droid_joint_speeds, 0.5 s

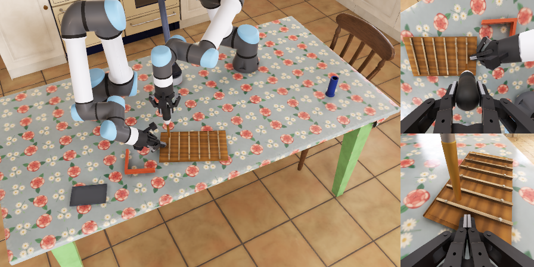R joints -22 11 145 135 43 63, 436 -238 792, 5 77 -64, 100 -6 1, 0. L joints 49 30 71 102 90 25, 425 -193 983, 2 -2 -100, -41 -91 1, 36. Camera 1603 -565 2151, -62 28 -73, 42 91 -1

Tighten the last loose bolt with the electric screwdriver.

[0.00, 0.00, 0.00, 0.00, 0.00, 0.00, 1.00, -0.08, 0.32, -0.48, -0.16, 0.00, -0.08, 0.68]
